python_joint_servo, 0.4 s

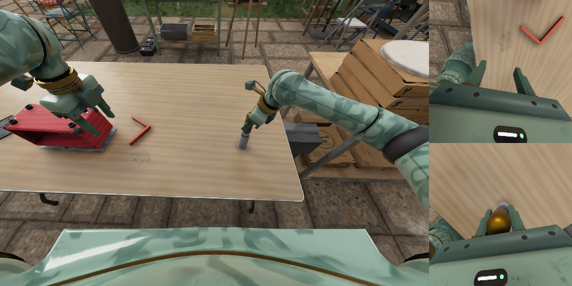R joints 69 40 -69 104 96 -91 28, 506 -128 157, 18 29 -94, 85 -53 0, 34. L joints 80 67 -63 117 135 -129 -7, 418 330 270, 0 0 -100, 98 -21 0, 60. Torso joints 327. Base. Head 0 57. Camera 141 0 589, 54 0 -84, 0 -100 0
right.servo_j([1.198, 0.698, -1.212, 1.817, 1.671, -1.581, 0.484])
right.gripper.move(0.034)
left.servo_j([1.394, 1.170, -1.097, 2.042, 2.364, -2.257, -0.120])
left.gripper.move(0.060)
torso.move(0.327)
base.move(0.000, 0.000, 0.000)
head.move(0.000, 0.996)

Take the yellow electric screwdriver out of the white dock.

right.servo_j([1.349, 0.709, -1.201, 1.852, 1.849, -1.701, 0.575])
right.gripper.move(0.024)
left.servo_j([1.393, 1.170, -1.097, 2.043, 2.363, -2.257, -0.121])
